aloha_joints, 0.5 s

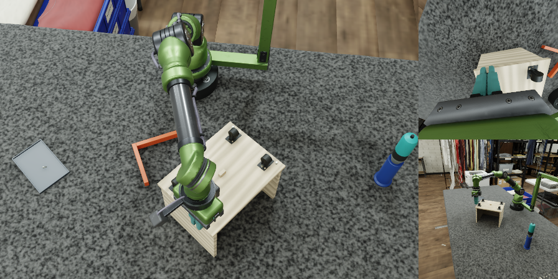R joints -2 46 22 50 -49 104 -157, 540 112 199, 1 0 -100, -60 -80 0, 6. Camera 894 192 1108, -52 -8 -85, -13 99 -1
[-0.036, 0.811, 0.387, 0.868, -0.851, 1.814, -2.734, 0.06]

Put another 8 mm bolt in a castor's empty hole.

[-0.030, 0.810, 0.393, 0.897, -0.834, 1.788, -2.707, 0.00]
